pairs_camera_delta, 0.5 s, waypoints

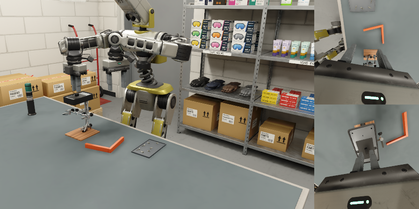R -382 -75 1275, -2 95 33, 84 20 -51, 18. L -179 -81 1200, -2 94 33, -72 22 -66, 62. Base. Camera 595, 2 -94 -33

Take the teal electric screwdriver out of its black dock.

R: position x=-22 y=-13 z=+13 rotation rx=+0.5 ry=-8.1 rz=-3.1 grip=+36 | L: rotation rx=-0.1 ry=-0.1 rz=+0.0
